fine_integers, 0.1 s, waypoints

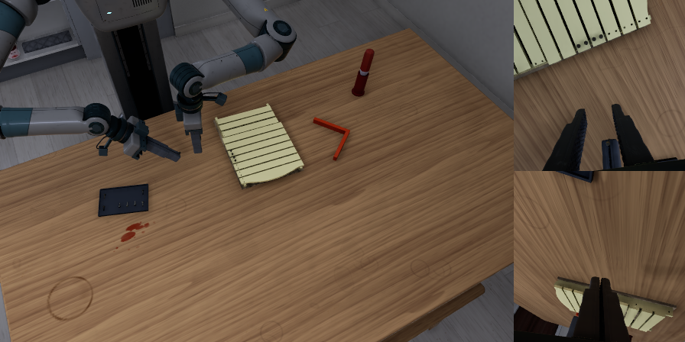R 560 -49 74, 29 66 -69, -95 25 -17, 2. L 576 22 116, 0 0 -100, 94 -33 0, 36. Base. Camera 1363 -198 1133, -50 27 -82, 46 89 2
56007,-4931,7447,-15185,18263,4521,178,57641,2244,11562,25656,18122,30,3616,0,0,0

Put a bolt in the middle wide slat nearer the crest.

56346,-941,7752,-13479,18955,6412,0,57582,2263,11646,25743,17975,5,3616,-8,-52,-3
